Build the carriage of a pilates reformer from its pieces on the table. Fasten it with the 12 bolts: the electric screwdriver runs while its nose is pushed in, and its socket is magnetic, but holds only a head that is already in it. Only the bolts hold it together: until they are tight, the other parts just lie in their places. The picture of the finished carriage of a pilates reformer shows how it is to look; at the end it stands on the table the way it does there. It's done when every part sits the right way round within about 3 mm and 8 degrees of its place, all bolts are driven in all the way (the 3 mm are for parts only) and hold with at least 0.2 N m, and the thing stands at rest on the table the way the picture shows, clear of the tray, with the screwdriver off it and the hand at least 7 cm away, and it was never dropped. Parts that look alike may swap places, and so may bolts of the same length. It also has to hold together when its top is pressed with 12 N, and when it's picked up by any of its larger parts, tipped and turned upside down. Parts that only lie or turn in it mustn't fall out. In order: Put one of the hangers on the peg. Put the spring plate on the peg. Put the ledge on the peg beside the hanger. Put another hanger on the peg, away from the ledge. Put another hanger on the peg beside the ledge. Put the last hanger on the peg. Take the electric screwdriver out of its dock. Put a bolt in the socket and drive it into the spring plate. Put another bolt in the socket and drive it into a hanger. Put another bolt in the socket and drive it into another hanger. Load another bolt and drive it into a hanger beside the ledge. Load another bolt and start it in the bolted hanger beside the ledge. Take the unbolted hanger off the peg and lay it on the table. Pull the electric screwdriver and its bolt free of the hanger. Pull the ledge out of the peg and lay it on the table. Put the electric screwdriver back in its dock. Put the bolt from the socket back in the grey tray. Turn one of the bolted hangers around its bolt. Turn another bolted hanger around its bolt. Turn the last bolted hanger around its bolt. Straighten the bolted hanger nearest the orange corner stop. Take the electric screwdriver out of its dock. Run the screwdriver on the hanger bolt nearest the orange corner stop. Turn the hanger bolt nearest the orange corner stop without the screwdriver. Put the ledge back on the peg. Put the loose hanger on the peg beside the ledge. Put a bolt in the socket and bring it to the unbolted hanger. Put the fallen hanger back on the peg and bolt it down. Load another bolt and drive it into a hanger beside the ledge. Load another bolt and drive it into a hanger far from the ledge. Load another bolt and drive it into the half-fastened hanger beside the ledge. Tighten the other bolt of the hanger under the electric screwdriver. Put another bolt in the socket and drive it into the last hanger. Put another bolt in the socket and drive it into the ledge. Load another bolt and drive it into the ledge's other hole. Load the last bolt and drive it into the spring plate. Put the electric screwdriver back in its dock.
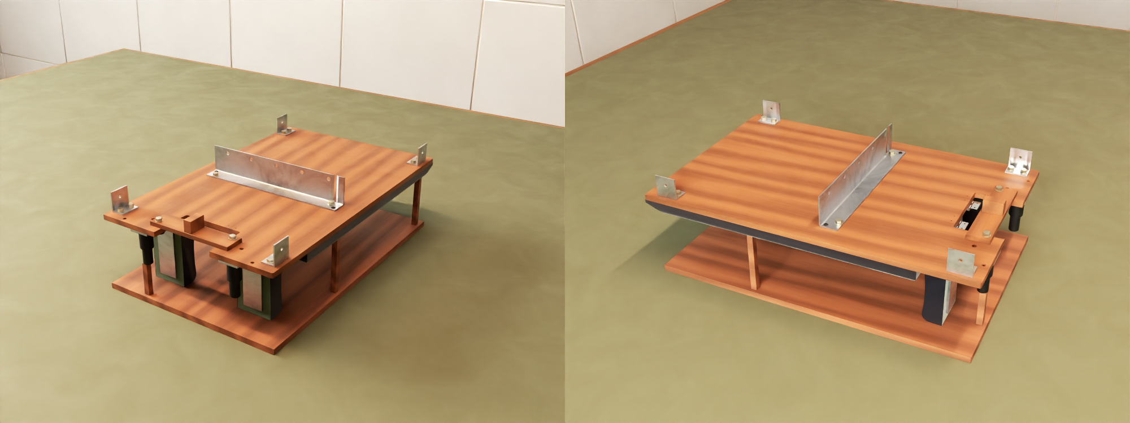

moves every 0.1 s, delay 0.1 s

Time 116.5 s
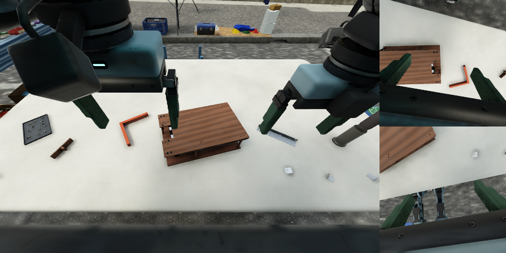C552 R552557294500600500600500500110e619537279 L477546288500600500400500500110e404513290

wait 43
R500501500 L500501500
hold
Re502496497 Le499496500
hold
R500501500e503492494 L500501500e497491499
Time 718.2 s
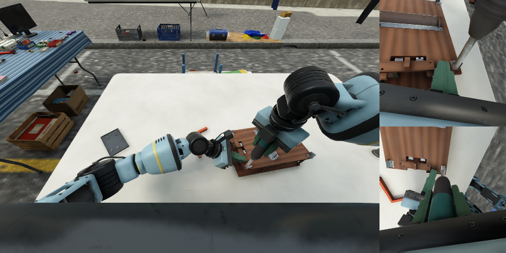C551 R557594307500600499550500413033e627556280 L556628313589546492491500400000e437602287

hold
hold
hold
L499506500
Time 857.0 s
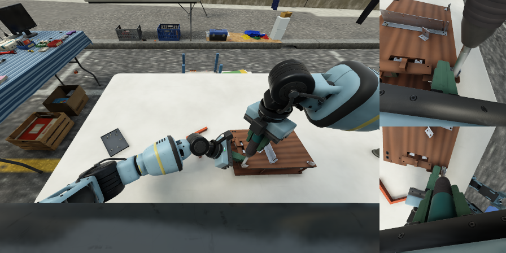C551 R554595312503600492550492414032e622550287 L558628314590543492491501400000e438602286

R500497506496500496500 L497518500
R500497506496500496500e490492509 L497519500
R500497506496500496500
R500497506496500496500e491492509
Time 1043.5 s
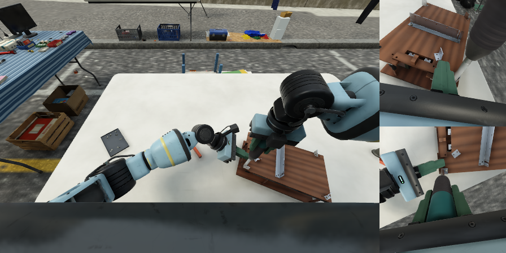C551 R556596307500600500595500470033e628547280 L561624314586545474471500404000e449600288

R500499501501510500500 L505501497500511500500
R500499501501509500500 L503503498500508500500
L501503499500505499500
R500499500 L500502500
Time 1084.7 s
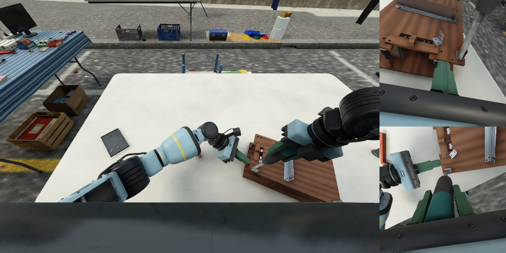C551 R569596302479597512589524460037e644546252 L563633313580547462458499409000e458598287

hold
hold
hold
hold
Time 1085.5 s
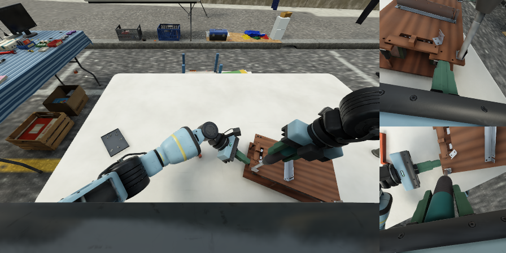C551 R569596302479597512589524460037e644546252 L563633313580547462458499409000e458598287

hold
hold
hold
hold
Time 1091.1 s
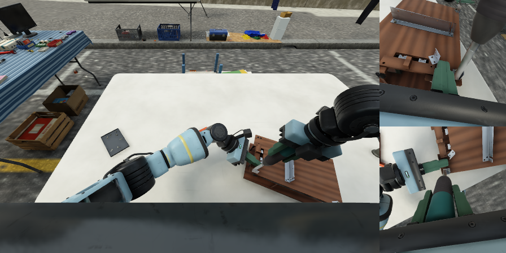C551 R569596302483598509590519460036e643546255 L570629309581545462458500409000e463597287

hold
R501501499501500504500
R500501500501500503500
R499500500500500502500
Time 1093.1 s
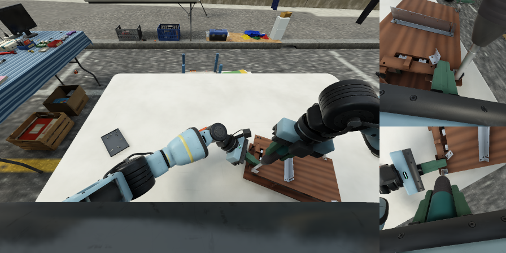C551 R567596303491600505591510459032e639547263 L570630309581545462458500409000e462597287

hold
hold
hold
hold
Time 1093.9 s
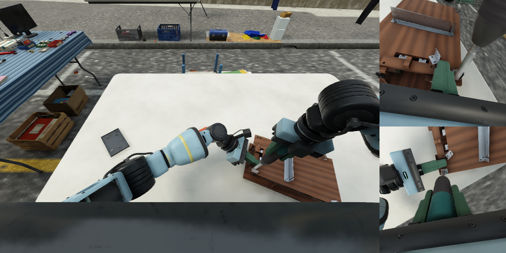C551 R567596303492600505591509459032e639547264 L570630309581545462458500409000e462597287

R496499503499500500500
R498499501
hold
hold
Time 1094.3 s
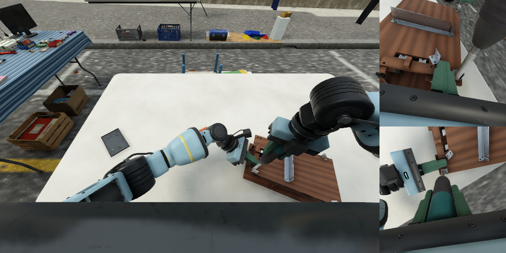C551 R566596303495600504591506459032e637547267 L570630309581545462458500409000e462597287

R499499501
hold
hold
R499499500501500504500
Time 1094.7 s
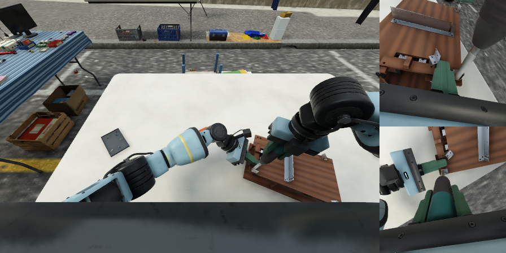C551 R566596303495600503591506459032e637547267 L570630309581545462458500409000e462597287

hold
R499499501501500505500
hold
R499499501501500505500
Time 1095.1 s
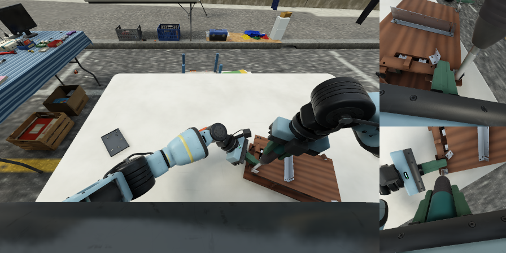C551 R566596303494600503591506459032e637547267 L570630309581545462458500409000e462597287

R498499500501500506500
hold
hold
R498499501
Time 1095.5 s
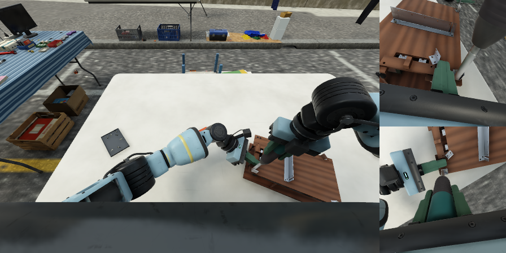C551 R566596303494600504591507459032e638547266 L570630309581545462458500409000e462597287

hold
hold
hold
hold
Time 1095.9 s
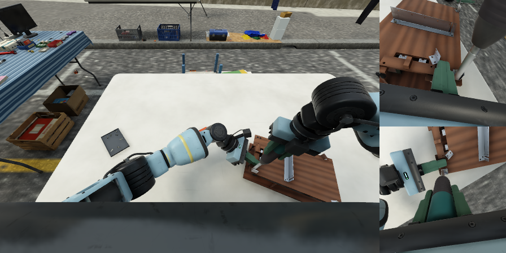C551 R566596303494600504591507459032e638547267 L570630309581545462458500409000e462597287

hold
hold
hold
hold
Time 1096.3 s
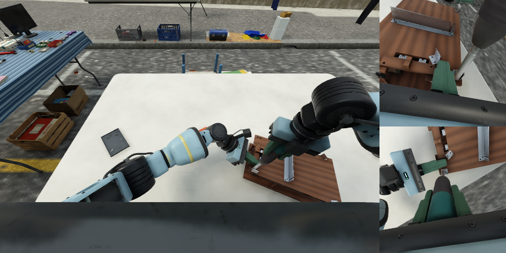C551 R566596303494600503591507459032e638547267 L570630309581545462458500409000e462597287

hold
hold
hold
hold
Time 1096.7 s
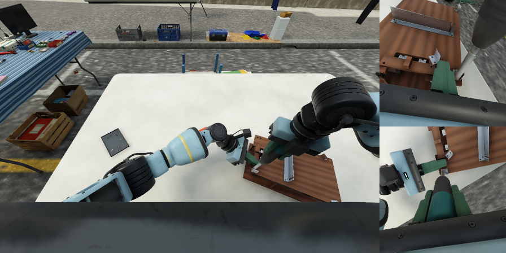C551 R566596303494600504591507459032e638547266 L570630309581545462458500409000e462597287

hold
hold
hold
hold
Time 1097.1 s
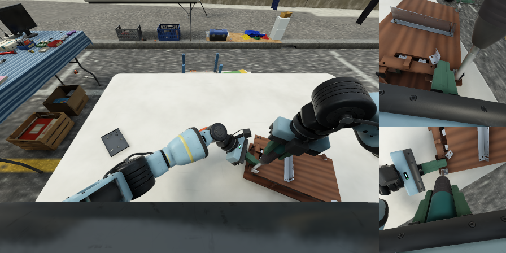C551 R566596303494600504591507459032e638547266 L570630309581545462458500409000e462597287

hold
hold
hold
hold
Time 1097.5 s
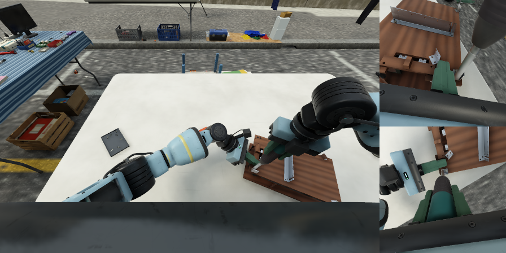C551 R566596303494600504591507459032e638547266 L570630309581545462458500409000e462597287

hold
hold
hold
hold
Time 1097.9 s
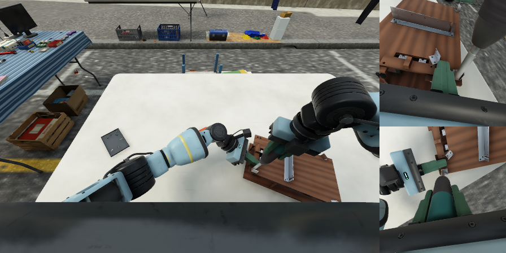C551 R566596303494600504591507459032e638547266 L570630309581545462458500409000e462597287

hold
hold
hold
hold
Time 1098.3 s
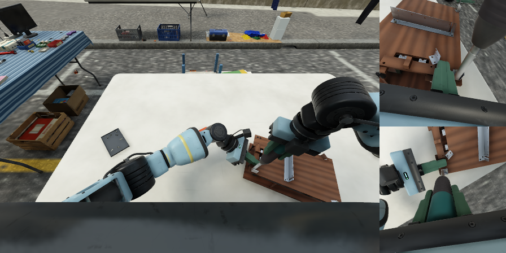C551 R566596303494600504591507459032e638547266 L570630309581545462458500409000e462597287

hold
hold
hold
hold
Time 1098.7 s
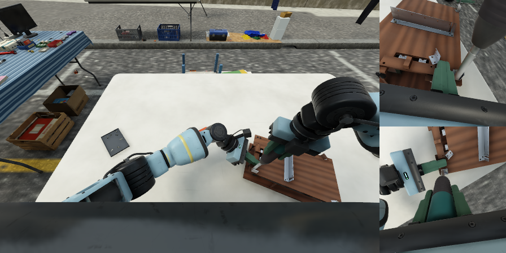C551 R566596303494600504591507459032e638547266 L570630309581545462458500409000e462597287

hold
hold
hold
hold
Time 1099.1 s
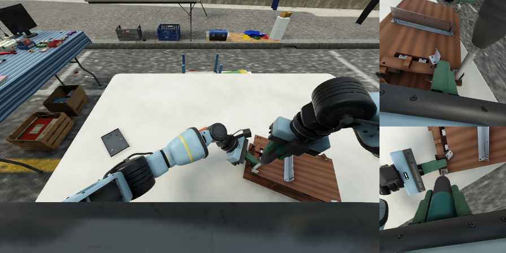C551 R566596303494600504591507459032e638547266 L570630309581545462458500409000e462597287

hold
hold
hold
hold
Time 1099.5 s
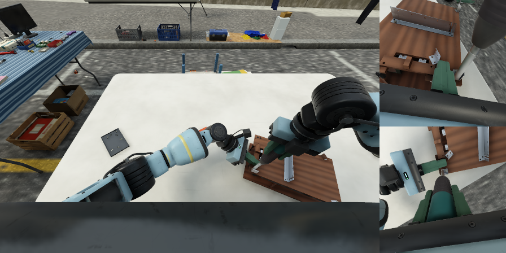C551 R566596303494600504591507459032e638547266 L570630309581545462458500409000e462597287

hold
R497499501501500505500
R496498501500500503500
R494498502500500502500 L498507500
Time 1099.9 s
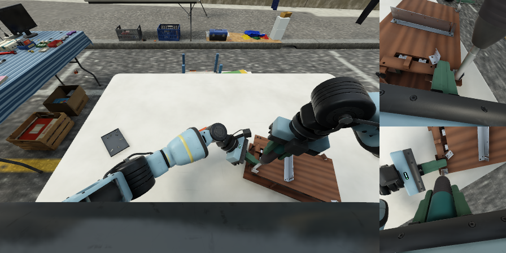C551 R565596303495600503591506459032e637547268 L570630309581545462458500409000e462597287

R494497503499500502500
R494497503499500502500 L498508500
R494496502499500501500
R494496502
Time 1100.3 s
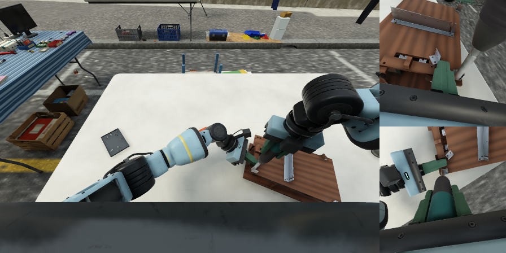C551 R564596304499600501591501458032e634547272 L570630309581545462458500409000e462597287

R495495502 L498509500
hold
R497494501 L499509499
hold
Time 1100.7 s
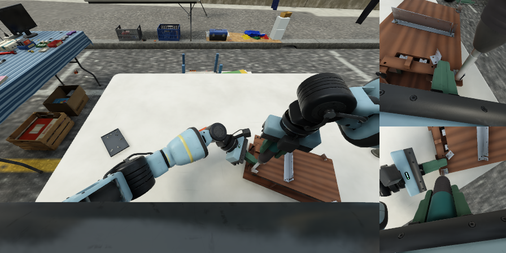C551 R563596304500600500591500458032e633547273 L570630309581545462458500409000e462597287

hold
hold
R497494501501499503500
hold
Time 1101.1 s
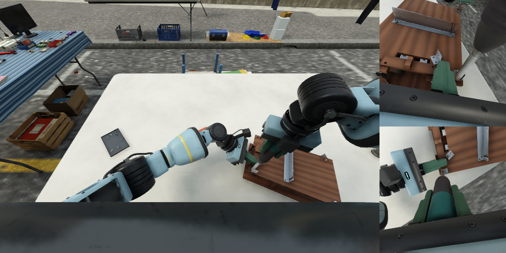C551 R563596304500600500591500459032e633547273 L570630309581545462458500409000e462597287

hold
hold
hold
hold
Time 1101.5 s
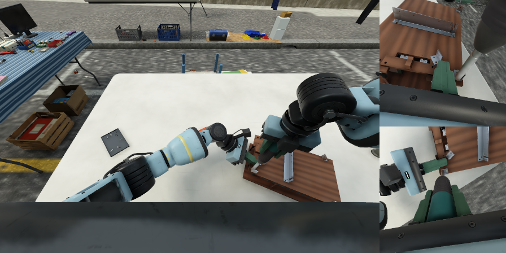C551 R563596304500600500591500459032e633547273 L570630309581545462458500409000e462597287

hold
hold
hold
hold
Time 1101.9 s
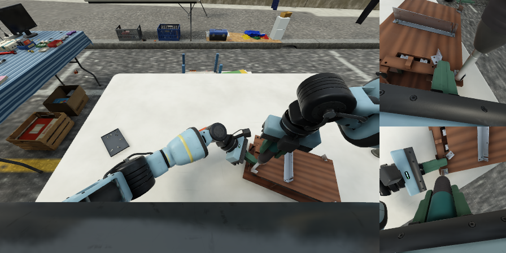C551 R563596304500600500591500459032e633547273 L570630309581545462458500409000e462597287

hold
hold
hold
hold
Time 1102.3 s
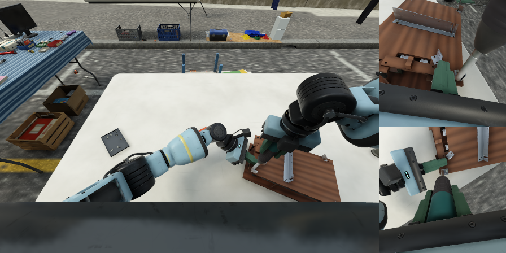C551 R563596304500600500591500459032e633547273 L570630309581545462458500409000e462597287

hold
hold
hold
hold
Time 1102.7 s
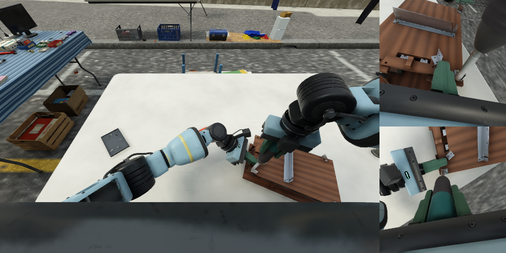C551 R563596304500600500591500459032e633547273 L570630309581545462458500409000e462597287

hold
hold
hold
hold
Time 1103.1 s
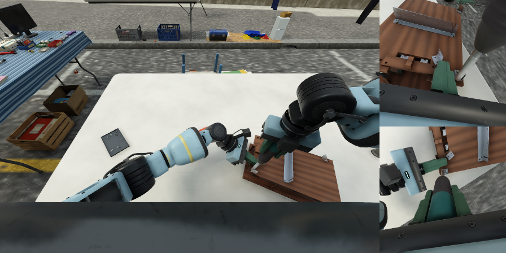C551 R563596304500600500591500459032e633547273 L570630309581545462458500409000e462597287

hold
hold
hold
hold
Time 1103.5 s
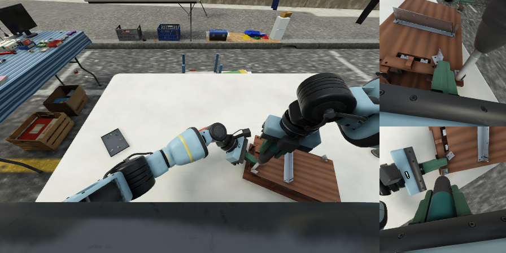C551 R563596304500600500591500459032e633547273 L570630309581545462458500409000e462597287

hold
hold
hold
hold
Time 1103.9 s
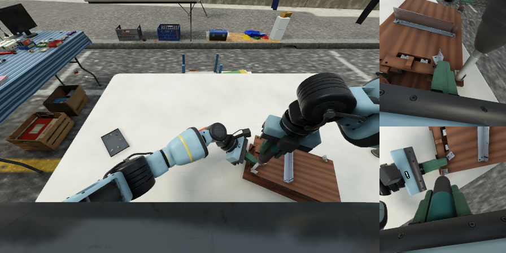C551 R563596304500600500591500459032e633547273 L570630309581545462458500409000e462597287

hold
hold
hold
hold
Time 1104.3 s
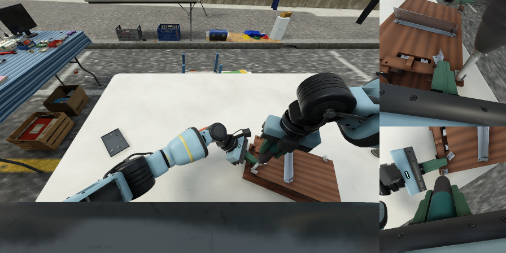C551 R563596304500600500591500459032e633547273 L570630309581545462458500409000e462597287

hold
hold
hold
hold
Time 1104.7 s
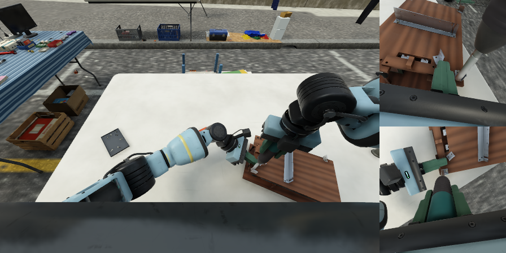C551 R563596304500600500591500459032e633547273 L570630309581545462458500409000e462597287

hold
hold
hold
hold
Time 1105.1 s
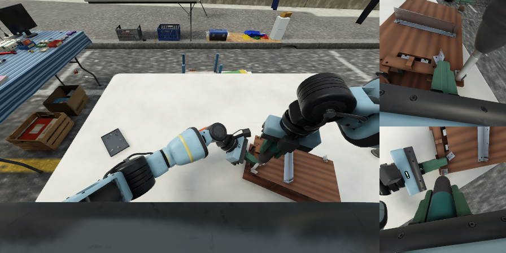C551 R563596304500600500591500459032e633547273 L570630309581545462458500409000e462597287

hold
hold
hold
hold
